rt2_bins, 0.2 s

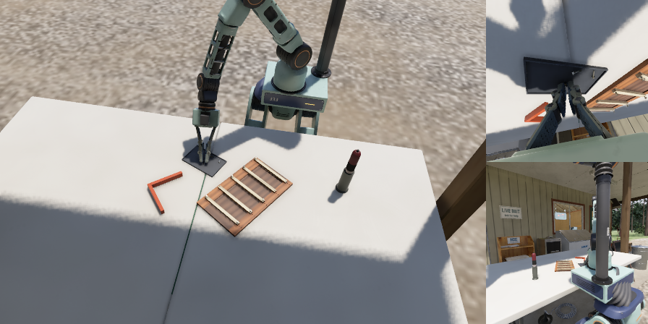R 404 -283 26, 58 6 -81, -8 100 1, 7. Base. Camera 1290 -49 1035, -66 -6 -75, -15 99 5

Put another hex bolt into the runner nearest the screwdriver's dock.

0 128 128 129 128 128 128 243 128 128 128
